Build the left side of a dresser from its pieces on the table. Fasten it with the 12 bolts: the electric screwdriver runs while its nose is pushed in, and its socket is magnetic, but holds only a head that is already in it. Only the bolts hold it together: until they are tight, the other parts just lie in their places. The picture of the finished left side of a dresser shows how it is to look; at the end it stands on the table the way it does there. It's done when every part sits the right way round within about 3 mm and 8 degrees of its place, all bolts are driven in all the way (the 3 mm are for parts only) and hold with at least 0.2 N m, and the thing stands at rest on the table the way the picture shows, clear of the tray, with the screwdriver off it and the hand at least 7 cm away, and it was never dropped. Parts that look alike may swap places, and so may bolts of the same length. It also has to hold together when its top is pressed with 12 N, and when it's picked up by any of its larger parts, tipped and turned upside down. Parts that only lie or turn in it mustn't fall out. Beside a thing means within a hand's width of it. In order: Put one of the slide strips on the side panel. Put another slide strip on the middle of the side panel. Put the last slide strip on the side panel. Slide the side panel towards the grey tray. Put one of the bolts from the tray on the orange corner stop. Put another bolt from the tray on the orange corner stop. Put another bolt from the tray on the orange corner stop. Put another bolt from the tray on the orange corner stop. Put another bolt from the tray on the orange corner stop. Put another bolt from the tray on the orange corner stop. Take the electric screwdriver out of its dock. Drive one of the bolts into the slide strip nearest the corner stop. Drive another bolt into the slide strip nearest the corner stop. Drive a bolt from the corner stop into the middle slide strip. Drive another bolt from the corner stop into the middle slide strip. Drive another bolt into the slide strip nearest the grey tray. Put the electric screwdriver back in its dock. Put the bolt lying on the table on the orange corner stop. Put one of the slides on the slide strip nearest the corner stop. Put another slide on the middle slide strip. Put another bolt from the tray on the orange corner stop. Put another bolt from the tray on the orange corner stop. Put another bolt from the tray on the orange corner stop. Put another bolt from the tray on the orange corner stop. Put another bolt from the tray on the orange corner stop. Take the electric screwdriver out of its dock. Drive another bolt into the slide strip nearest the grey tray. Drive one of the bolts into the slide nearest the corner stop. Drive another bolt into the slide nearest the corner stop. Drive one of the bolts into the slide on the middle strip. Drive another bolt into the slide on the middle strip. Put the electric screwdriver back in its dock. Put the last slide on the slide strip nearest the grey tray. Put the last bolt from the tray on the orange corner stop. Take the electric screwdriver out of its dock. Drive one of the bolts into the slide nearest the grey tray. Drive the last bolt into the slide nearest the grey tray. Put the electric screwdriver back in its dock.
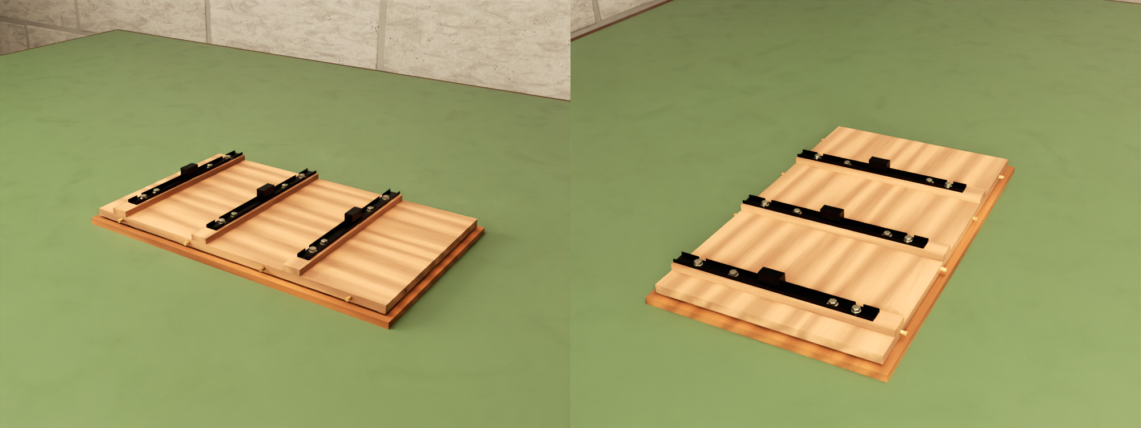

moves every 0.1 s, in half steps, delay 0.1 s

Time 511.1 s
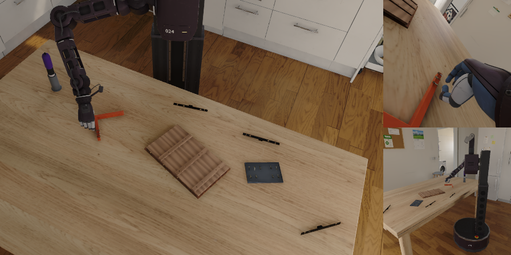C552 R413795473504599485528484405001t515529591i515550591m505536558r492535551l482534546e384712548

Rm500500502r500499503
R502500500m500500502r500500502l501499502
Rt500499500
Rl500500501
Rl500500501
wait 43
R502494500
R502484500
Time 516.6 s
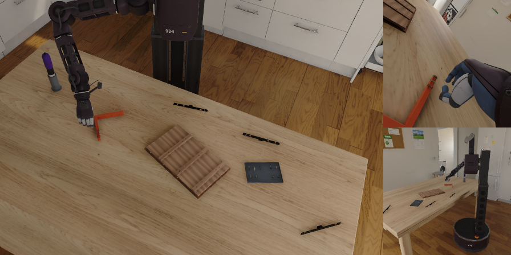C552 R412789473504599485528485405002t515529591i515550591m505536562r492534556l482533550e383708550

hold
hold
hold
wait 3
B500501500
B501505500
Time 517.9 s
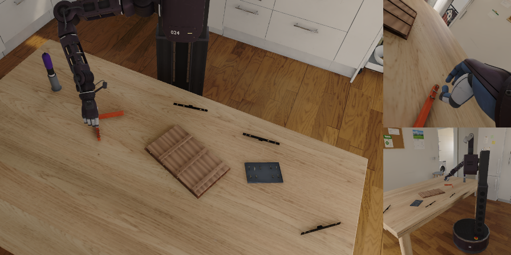C552 R420787471504599485528485405002t515529591i515550591m505536562r492534556l482533550e389707548

B510536500
B511541500
B513545500
B514549501
B515553501
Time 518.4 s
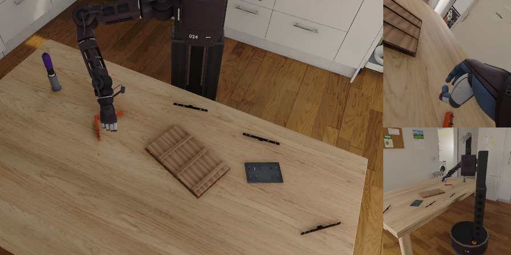C552 R440787465504599485528484405002t515529591i515550591m505536562r492534556l482533550e408707543

B515557500
B517561500
B518564500
B518565500
B518568500
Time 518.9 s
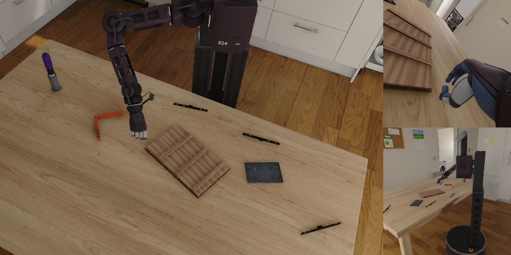C552 R472787456504599485528485405002t515529591i515550591m505536562r492534556l482533550e438707534

B519570501
B520572501
B520573500
B521575500
B521576500
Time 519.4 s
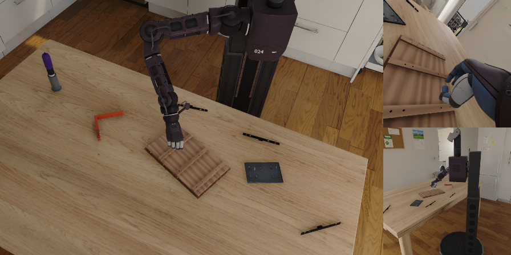C552 R505787446504599485528485405002t515529591i515550591m505536562r492534556l482533550e475707524

B521575500
B520575500
B521575501
B520574501
B520572500
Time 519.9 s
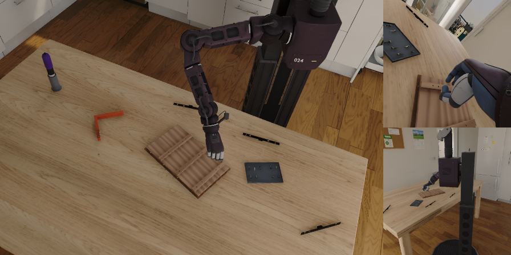C552 R548787434504599485528484405002t515529591i515550591m505536562r492534556l482533550e514707512

B519570500
B519569500
B518565501
B518563500
B517560500
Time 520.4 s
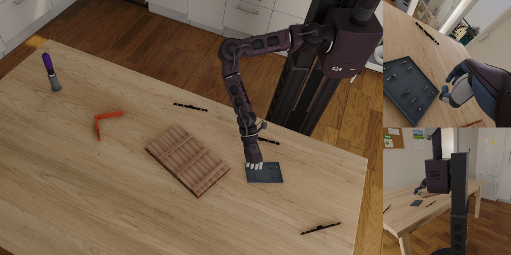C552 R584787424504599485528485405002t515529591i515550591m505536562r492534556l482533550e550707502

B515557500
B514554501
B513549501
B513544500
B512540500
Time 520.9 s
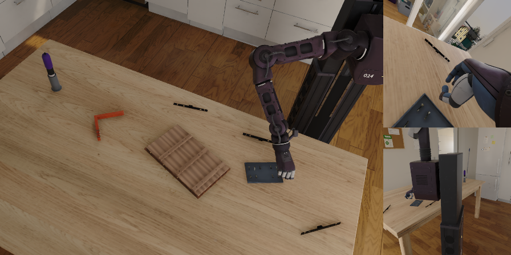C552 R612787416504599485528485405002t515529591i515550591m505536562r492534556l482533550e579707494

B510535500
B508531500
B507526500
B506521500
B504516500
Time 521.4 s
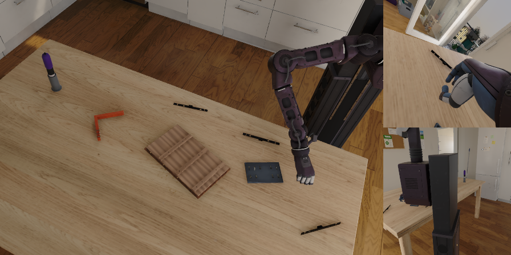C552 R628787411504599485528485405002t515529591i515550591m505536562r492534556l482533550e597707489

B503510500
hold
B504507500
B510517500
B517527500
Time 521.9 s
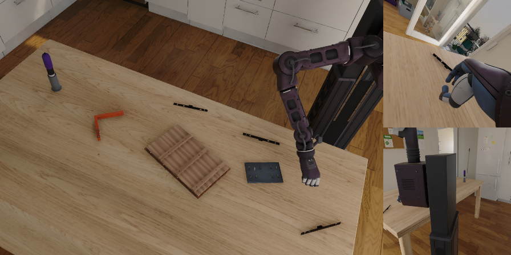C552 R632787410504599485528484405002t515529591i515550591m505536562r492534556l482533550e602707487

R512498495502500502500 B518529500
B512520501
hold
R489500507
hold
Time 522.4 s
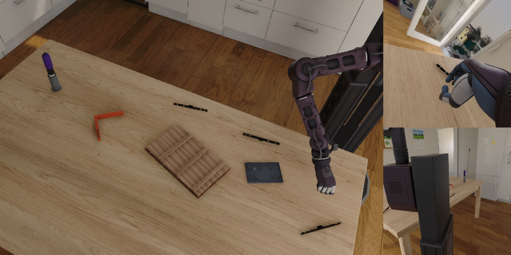C552 R644787403503599486529485405002t515529591i515550591m505536562r492534556l482533550e613707480

hold
hold
hold
hold
hold
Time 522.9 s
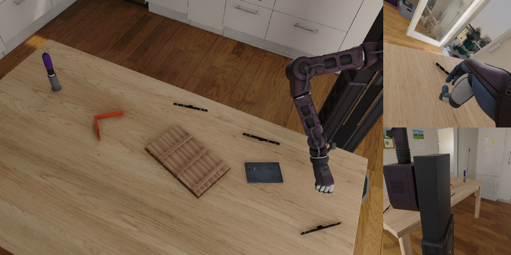C552 R643787403503599486529485405002t515529591i515550591m505536562r492534556l482533550e613707480

hold
hold
hold
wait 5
R498500504500504500500
R489502509502516500500
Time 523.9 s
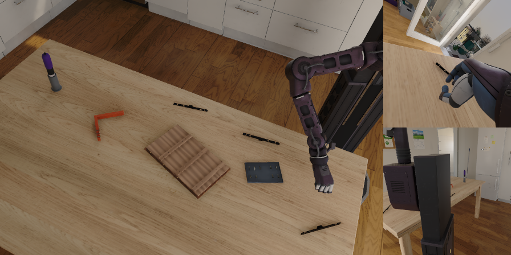C552 R643787403504599486529485405002t515529591i515550591m505536562r492534556l482533550e613707480

R477502518504530500500
R462502525504544500500
R452502530504554502500
R447504532506560500500
R443504534506564500500
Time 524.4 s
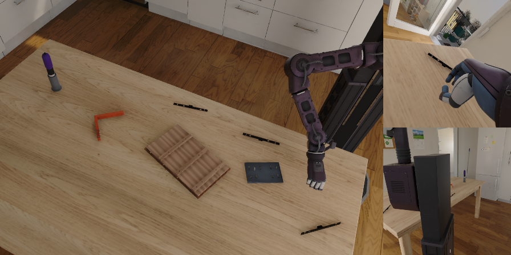C552 R636787408500599488502488401002t515529591i515550591m505536562r492534556l482533550e612706485

R445504534506564498500
R445504536506564498500
R445504536506564498500
R443506536506566498500
R443506534506566496500
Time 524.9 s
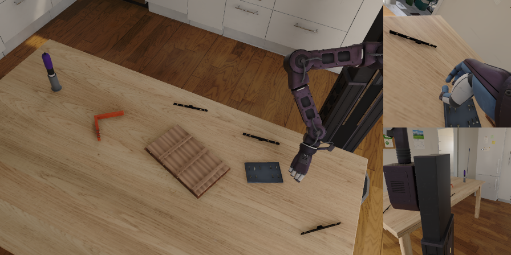C552 R622788416496600494451493413002t515529591i515550591m505536562r492534556l482533550e611704488

R443508534506566496500
R443506534506562496500
R447506532504558496500
R449506532504554496500
R462512527502544496500
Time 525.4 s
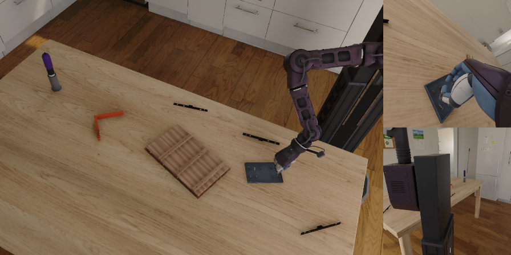C552 R607790425498600500413499450002t515529591i515550591m505536562r492534556l482533550e611704488

R477528516502530498500
R491540507
R498540502
R502530500500500500500
R502516500
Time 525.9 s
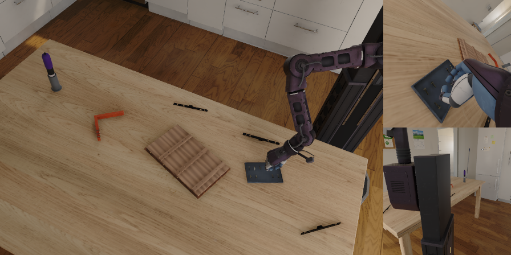C552 R602797428500600501404501470002t515529591i515550591m505536562r492534556l482533550e612708485

hold
hold
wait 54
R502500498500502500500
R503508492500506502500
R505516484500508502500
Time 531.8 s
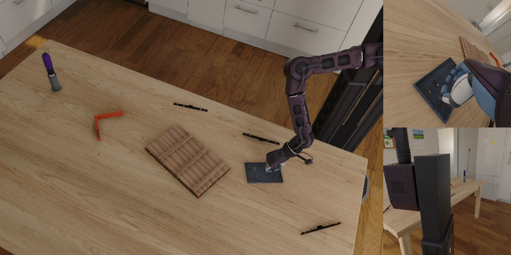C552 R602799428501600501404501471002t515529591i515550591m505536562r492534556l482533550e612709484

R505520482500510502500
R505520484500508500500
R505516490e505510480
R504512496
hold
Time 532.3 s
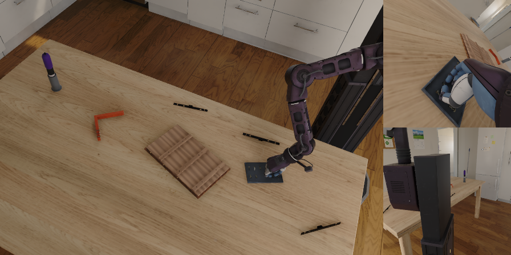C552 R602804425500600501403500477002t515529591i515550591m505536562r492534556l482533550e614713479

R502502502
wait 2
Ri500500501
Rt499500500
Rt499505500i500496501
Rt500505500i501495500
hold
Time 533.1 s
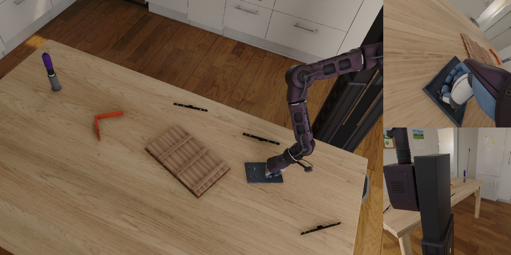C552 R602804425500600501403500477000t514531591i515548592m505536562r492534556l482533550e614713478

Rt501504500i501495500
Rt500499500i499500500
Rt500502498i500498498m500500499r500500499l500500499
R502502500t500503497i500497497m500500498r500500497l500500498
Ri501496498m500500497
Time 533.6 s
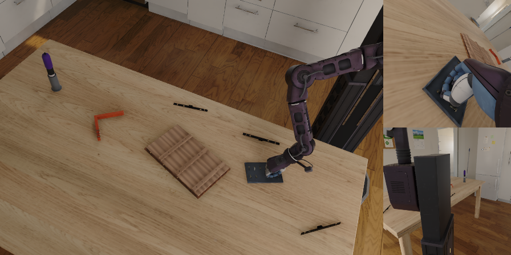C552 R602804425500600501403500477000t514533590i516545591m505536562r492534555l482533550e614713478

Rt501504498l501500498
R502502500i501496498m500500497r500500498l501500498
Rt501505498i501495498r500500498
Rm500500497r500500498l500500498
Rt501506498r500500498l500500498
